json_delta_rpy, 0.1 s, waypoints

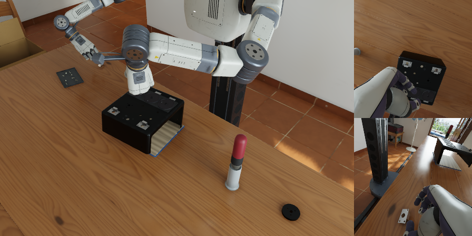R 347 -521 817, -38 1 -93, 4 100 0, 22, tips 17 21 107, 17 72 107, 6 44 74, -10 40 66, -21 39 59. L 579 55 1055, -45 -74 -50, -22 -45 86, 4, tips 15 -33 124, 16 -60 126, 6 -44 74, -10 -40 66, -21 -39 59. Base. Camera 1075 708 1611, -55 -51 -66, -68 74 0

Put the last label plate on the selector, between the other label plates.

{"right": {"position": {"x": 2.3, "y": 4.7, "z": -14.0}, "rotation": {"roll": -0.2, "pitch": 0.2, "yaw": 0.1}, "thumb": {"thumb_x": -0.1, "thumb_y": -0.2, "thumb_z": 0.1}, "index": {"index_x": 0.0, "index_y": 0.1, "index_z": 0.1}, "middle": {"middle_x": 0.0, "middle_y": 0.0, "middle_z": 0.1}, "ring": {"ring_x": -0.1, "ring_y": 0.2, "ring_z": 0.1}, "little": {"little_x": 0.2, "little_y": 0.0, "little_z": 0.7}}, "left": {"position": {"x": -0.4, "y": -0.6, "z": -0.1}, "rotation": {"roll": -0.1, "pitch": -0.4, "yaw": -0.3}, "thumb": {"thumb_x": 0.2, "thumb_y": -1.1, "thumb_z": 0.0}, "index": {"index_x": 0.0, "index_y": 0.3, "index_z": -0.1}, "middle": {"middle_x": 0.2, "middle_y": -0.3, "middle_z": -0.9}, "ring": {"ring_x": 0.0, "ring_y": 0.2, "ring_z": 0.1}, "little": {"little_x": -0.3, "little_y": -0.7, "little_z": -1.3}}, "base": {"forward": 0.0, "left": 0.7, "turn_left": 0.0}}
